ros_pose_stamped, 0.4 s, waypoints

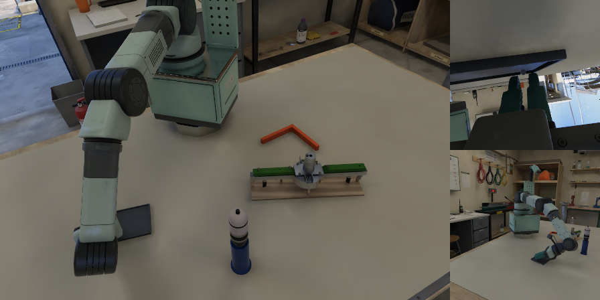R 488 -75 27, -58 -61 -53, 72 -69 0, 11. Camera 799 422 670, -68 -28 -68, -32 94 -7
pose: {position: {x: 0.4883, y: -0.0752, z: 0.0273}, orientation: {x: 0.804, y: 0.345, z: -0.445, w: 0.190}}
gripper: {position: 0.0111}

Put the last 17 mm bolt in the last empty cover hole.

pose: {position: {x: 0.4896, y: -0.0750, z: 0.0218}, orientation: {x: 0.805, y: 0.345, z: -0.444, w: 0.191}}
